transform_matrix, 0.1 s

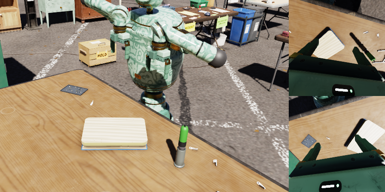R 350 52 329, -1 0 -100, 0 100 0, 110. L 347 336 318, 0 0 -100, 0 100 0, 110. Base. Camera 1272 1201 849, -62 -63 -47, -73 68 6
right matrix: -1.000 0.003 -0.007 0.350 0.003 1.000 0.001 0.052 0.007 0.001 -1.000 0.329; gripper: 0.110
left matrix: -1.000 0.000 -0.003 0.347 0.000 1.000 0.005 0.336 0.003 0.005 -1.000 0.318; gripper: 0.110
base: 0.000 0.000 0.000

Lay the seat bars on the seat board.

right matrix: -1.000 0.002 -0.001 0.345 0.002 1.000 -0.001 0.054 0.001 -0.001 -1.000 0.331
left matrix: -1.000 0.000 0.002 0.342 0.000 1.000 0.003 0.337 -0.002 0.003 -1.000 0.319
base: -0.025 0.007 0.001
